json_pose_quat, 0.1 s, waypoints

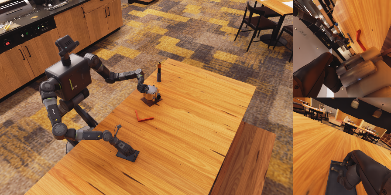R 662 -141 28, 23 30 -93, 97 -10 20, 5, tips 18 32 107, 18 62 108, 7 43 74, -10 40 66, -21 39 60. L 486 353 157, 97 -19 -12, 19 98 -1, 0, tips 17 -36 106, 19 -52 108, 7 -45 63, -10 -43 56, -22 -42 51. Base. Camera 1263 -829 1383, -41 62 -67, 84 54 -2
{"right": {"position": [0.662, -0.141, 0.028], "rotation": [0.033, -0.719, -0.668, -0.188], "gripper": 0.005, "thumb": [0.018, 0.032, 0.107], "index": [0.018, 0.062, 0.108], "middle": [0.007, 0.043, 0.074], "ring": [-0.010, 0.040, 0.066], "little": [-0.021, 0.039, 0.060]}, "left": {"position": [0.486, 0.353, 0.157], "rotation": [0.658, 0.068, 0.747, -0.070], "gripper": 0.000, "thumb": [0.017, -0.036, 0.106], "index": [0.019, -0.052, 0.108], "middle": [0.007, -0.045, 0.063], "ring": [-0.010, -0.043, 0.056], "little": [-0.022, -0.042, 0.051]}, "base": [0.000, 0.000, 0.000]}

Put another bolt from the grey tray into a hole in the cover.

{"right": {"position": [0.663, -0.141, 0.029]}, "left": {"position": [0.486, 0.353, 0.154], "rotation": [0.657, 0.068, 0.748, -0.070], "thumb": [0.019, -0.041, 0.104], "index": [0.020, -0.047, 0.105], "little": [-0.021, -0.042, 0.051]}, "base": [0.000, 0.001, 0.000]}
